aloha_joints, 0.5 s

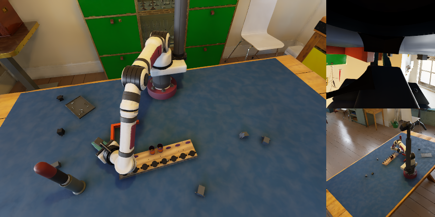R joints 24 78 64 -87 100 -65, 288 -347 13, -67 -61 -42, 67 -74 0, 12. Camera 654 -95 614, -63 9 -77, 18 98 -3
[0.415, 1.369, 1.125, -1.526, 1.753, -1.133, 0.15]

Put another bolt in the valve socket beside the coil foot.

[0.417, 1.371, 1.126, -1.526, 1.749, -1.129, 0.00]
